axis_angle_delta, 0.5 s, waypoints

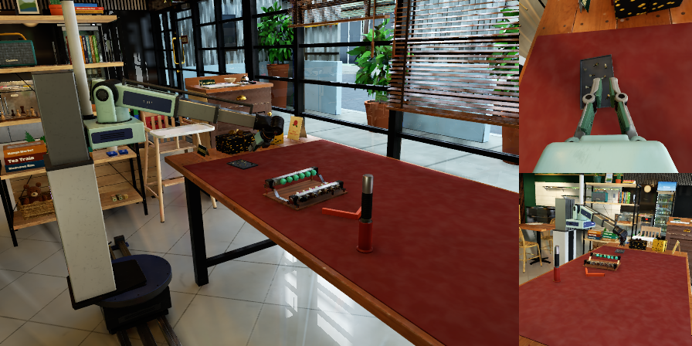R 664 -193 91, -16 77 -61, 99 11 -13, 13. Base. Camera -262 -1909 593, 46 83 -31, 87 -50 -4

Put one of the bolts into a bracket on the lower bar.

position: -2.0 7.5 -4.0; rotation: 0.60 -0.73 0.33 16.8
base: 0.0 0.0 0.0
